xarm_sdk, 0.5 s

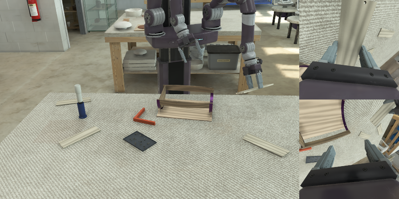R 355 -47 322, 48 25 -84, 25 88 40, 83. L 497 273 157, 44 9 -89, 86 24 45, 61. Base. Camera 1742 -591 841, -87 18 -46, 23 97 -4
right.set_servo_cartesian([355.0, -47.0, 322.0, 154.4, 21.3, 154.3])
right.set_gripper_position(751)
left.set_servo_cartesian([497.3, 273.3, 157.3, 153.2, 1.6, 104.6])
left.set_gripper_position(548)
base.move(0.0, 0.0, 0.0)

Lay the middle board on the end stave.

right.set_servo_cartesian([350.6, -54.9, 309.7, 138.5, 14.9, 152.6])
right.set_gripper_position(723)
left.set_servo_cartesian([472.4, 218.0, 223.3, 138.5, 5.1, 85.8])
left.set_gripper_position(461)
base.move(0.1, 0.1, 0.0)
